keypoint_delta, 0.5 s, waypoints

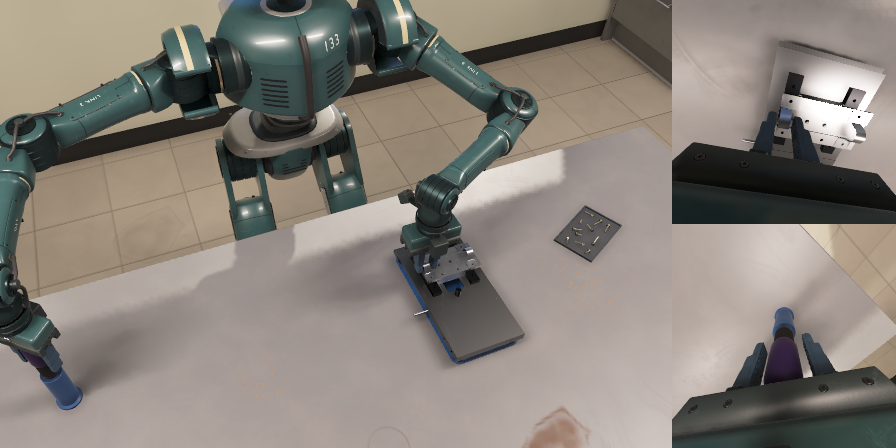R -514 938 520, 0 100 0, -95 0 32, 50. L 185 1015 784, 0 100 0, 94 0 35, 22. Base. Camera 1091, 0 75 66, 100 0 0

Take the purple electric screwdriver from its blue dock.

R499506500464500513540500487 L500500500
